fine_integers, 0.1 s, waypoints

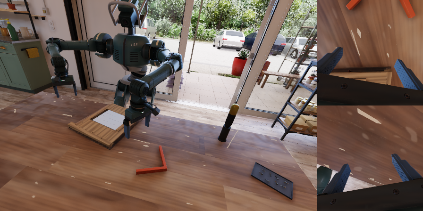R 411 -286 102, 0 -1 -100, 65 -76 1, 88. L 611 269 122, 0 -1 -100, 88 -47 1, 110. Base. Camera 1101 444 563, -85 -15 -51, -23 97 8
41123,-28619,10167,29397,10836,-5,8800,61100,26916,12151,26816,16108,-45,11000,0,0,0

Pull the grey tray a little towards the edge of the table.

41143,-28601,10156,29453,10946,67,8800,61104,26927,12145,26871,16038,-37,11000,-1,884,-2
